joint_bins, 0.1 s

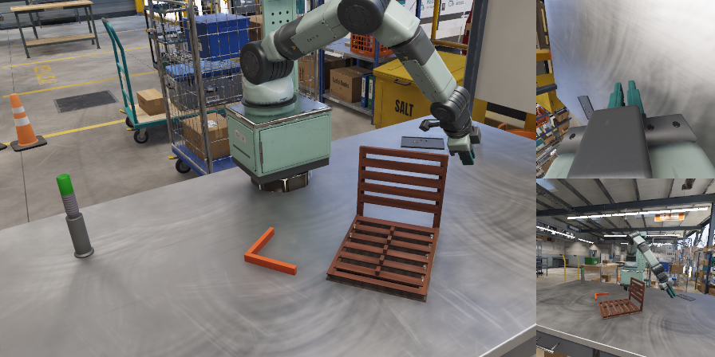R joints -11 59 34 100 14 15 -19, 385 380 114, -9 55 -83, 53 -68 -51, 11. Camera 1164 -625 656, -80 40 -44, 47 88 -6

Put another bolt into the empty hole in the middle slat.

124 128 132 139 125 110 123 30
